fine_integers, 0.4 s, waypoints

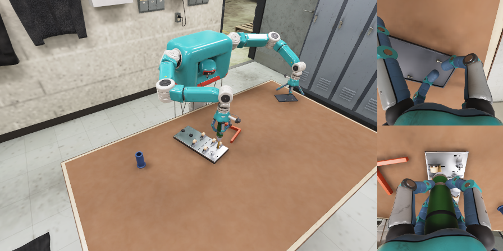R 524 -301 158, 0 -3 -100, -58 -81 3, 28, tips 0 -21 121, 22 0 122, 0 20 123, -19 0 122. L 459 545 27, 0 0 -100, -51 86 0, 11, tips 0 12 111, 96 0 109, 0 -12 111, -95 0 110. Base. Camera 1071 -954 895, -60 48 -65, 63 78 0
52420,-30091,15791,29639,-9468,164,2756,0,-2105,12134,2154,0,12181,0,1990,12271,-1937,0,12177,45920,54513,2668,8271,-30297,30,1074,0,1210,11065,9585,0,10888,0,-1204,11121,-9514,0,10959,0,0,0

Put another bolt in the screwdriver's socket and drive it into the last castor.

52355,-30241,15030,29612,-9476,69,1280,0,944,10083,-2146,-500,8481,100,-2110,8970,2163,-500,8677,45987,54485,2650,8269,-30290,21,1088,0,1245,11046,9616,0,10913,0,-1169,11119,-9576,0,10930,1,0,-4
